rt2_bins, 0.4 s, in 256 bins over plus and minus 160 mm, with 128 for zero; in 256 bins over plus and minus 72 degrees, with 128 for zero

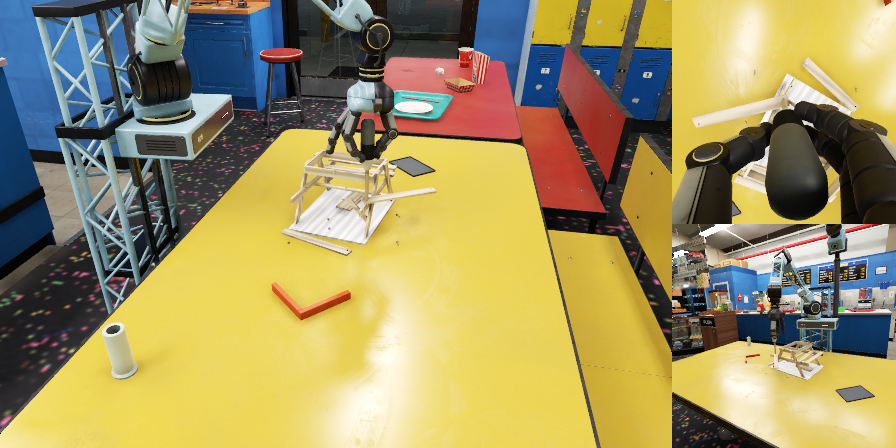R 634 -97 246, -1 -6 -100, -98 -21 2, 24, tips 0 -21 175, 30 20 177, 0 26 178, -30 95 176. Base. Camera 729 -1325 729, -13 86 -49, 99 14 -1

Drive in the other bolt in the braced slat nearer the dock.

0 128 129 126 128 128 128 240 128 128 128 128 128 128 128 128 128 128 128 128 128 128 128
